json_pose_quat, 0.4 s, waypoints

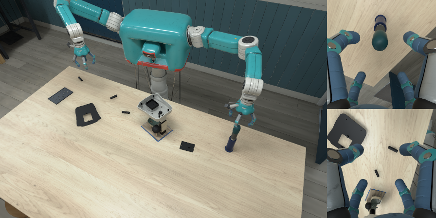R 332 -348 301, 0 0 -100, -58 81 0, 71, tips 0 -42 123, 42 0 123, 0 42 123, -43 0 123. L 480 580 263, 0 0 -100, -34 -94 0, 83, tips 0 49 123, 48 0 123, 0 -48 123, -49 0 123. Base. Camera 1230 433 1079, -64 -21 -74, -30 96 -1
{"right": {"position": [0.332, -0.348, 0.301], "rotation": [0.002, 0.307, -0.952, -0.001], "gripper": 0.071, "thumb": [0.000, -0.042, 0.123], "index": [0.042, 0.000, 0.123], "middle": [0.000, 0.042, 0.123], "ring": [-0.043, 0.000, 0.123]}, "left": {"position": [0.480, 0.580, 0.263], "rotation": [0.002, -0.985, 0.173, 0.003], "gripper": 0.083, "thumb": [0.000, 0.049, 0.123], "index": [0.048, 0.000, 0.123], "middle": [0.000, -0.048, 0.123], "ring": [-0.049, 0.000, 0.123]}, "base": [0.000, 0.000, 0.000]}

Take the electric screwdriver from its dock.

{"right": {"thumb": [0.000, -0.043, 0.123], "index": [0.043, 0.000, 0.123]}, "left": {"position": [0.485, 0.582, 0.148], "rotation": [-0.004, -0.985, 0.173, -0.003], "gripper": 0.084, "index": [0.049, 0.000, 0.123], "middle": [0.000, -0.049, 0.123]}}
